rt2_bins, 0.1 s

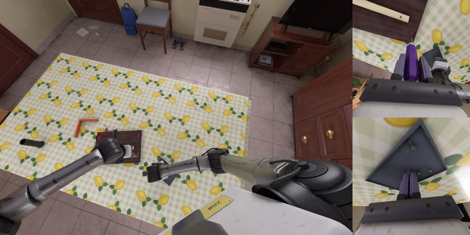R 229 35 20, -3 -29 -96, 99 -13 1, 2. L 383 169 199, 1 -1 -100, -33 -94 1, 29. Base. Camera 209 -27 875, 32 -17 -93, -48 -88 0

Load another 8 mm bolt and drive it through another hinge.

0 128 128 129 128 128 128 255 128 128 129 128 128 128 255 128 128 128
